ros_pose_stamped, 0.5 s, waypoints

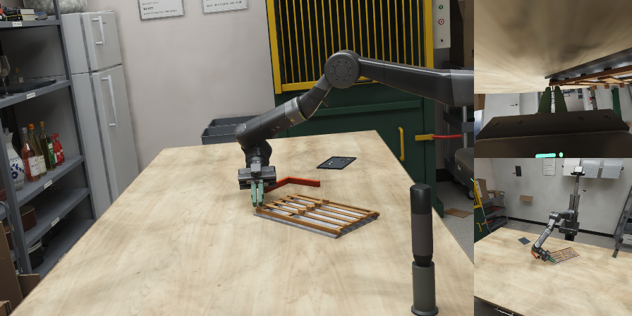R 751 -10 797, 0 87 -49, -100 0 0, 6. Base. Camera 612 1558 1312, 11 -97 -24, -99 -9 -11
pose: {position: {x: 0.7510, y: -0.0099, z: 0.7968}, orientation: {x: -0.611, y: 0.611, z: 0.357, w: 0.354}}
gripper: {position: 0.0063}
base: {forward: 0.0000, left: 0.0000, turn_left: 0.000}

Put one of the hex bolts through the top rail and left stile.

pose: {position: {x: 0.7509, y: -0.0104, z: 0.7970}, orientation: {x: -0.612, y: 0.613, z: 0.355, w: 0.351}}
gripper: {position: 0.0113}
base: {forward: 0.0000, left: 0.0003, turn_left: 0.000}
